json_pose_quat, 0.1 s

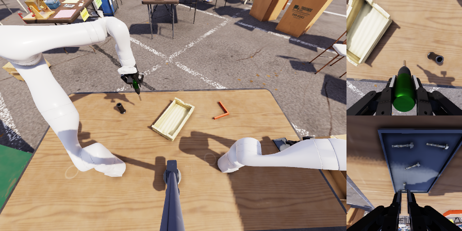R 169 -775 806, 53 8 -84, -15 99 0, 12. L 500 213 1027, 0 0 -100, -8 100 0, 32. Camera -90 -2 1573, 54 -2 -84, -3 -100 0
{"right": {"position": [0.169, -0.775, 0.806], "rotation": [0.278, -0.074, 0.957, 0.023], "gripper": 0.012}, "left": {"position": [0.500, 0.213, 1.027], "rotation": [0.002, 0.042, -0.999, 0.002], "gripper": 0.032}}

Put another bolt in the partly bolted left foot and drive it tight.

{"right": {"position": [0.165, -0.776, 0.807], "rotation": [0.358, -0.072, 0.931, 0.026]}, "left": {"position": [0.500, 0.213, 1.028], "gripper": 0.000}}
